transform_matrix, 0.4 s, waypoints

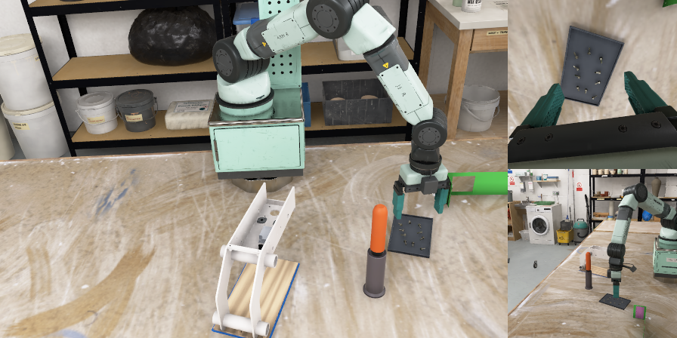R 295 390 837, -2 0 -100, -16 99 0, 92. Camera 1247 88 1579, -84 -8 -54, -4 100 -8
matrix: -0.988 -0.156 -0.016 0.295 -0.156 0.988 -0.005 0.390 0.016 -0.002 -1.000 0.837; gripper: 0.092

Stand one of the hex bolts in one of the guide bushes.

matrix: -0.914 -0.041 -0.403 0.278 -0.040 0.999 -0.012 0.387 0.403 0.006 -0.915 0.830; gripper: 0.043
